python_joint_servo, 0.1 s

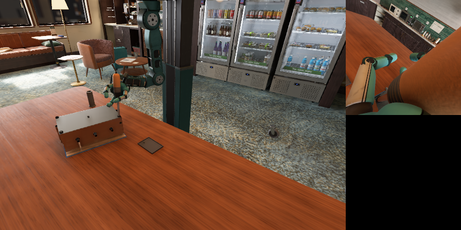R joints 4 -12 115 87 -92 17, 410 201 232, 67 73 -8, 74 -68 -1, 35, tips 0 -26 153, 22 13 153, -23 13 153. Torso joints 689. Base. Camera 618 1034 616, -49 -71 -50, -83 56 1
arm.servo_j([0.072, -0.208, 2.016, 1.522, -1.609, 0.291])
arm.gripper.move(0.035)
arm.move_thumb(0.000, -0.026, 0.153)
arm.move_index(0.022, 0.013, 0.153)
arm.move_middle(-0.023, 0.013, 0.153)
torso.move(0.689)
base.move(0.000, 0.000, 0.000)

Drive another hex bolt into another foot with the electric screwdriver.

arm.servo_j([0.056, -0.198, 2.042, 1.517, -1.596, 0.328])
arm.gripper.move(0.036)
arm.move_thumb(0.000, -0.025, 0.153)
